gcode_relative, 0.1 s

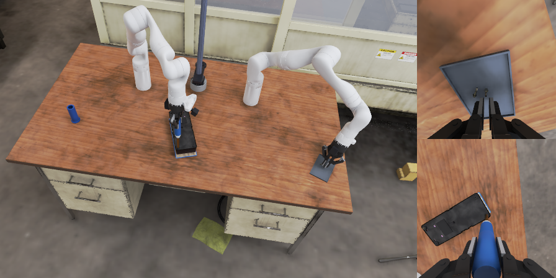R 536 -16 1027, 0 0 -100, 98 -18 0, 30. L 474 741 801, 28 -22 -93, 62 79 -1, 7. Camera 1488 197 2151, -62 -4 -79, -14 99 5

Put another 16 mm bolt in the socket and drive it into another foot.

T1 G91 G1 X0.0 Y0.0 Z0.0 A0.0 B0.0 C0.0 S0.2
T2 G91 G1 X0.0 Y0.0 Z0.0 A0.0 B0.0 C0.0 S8.7
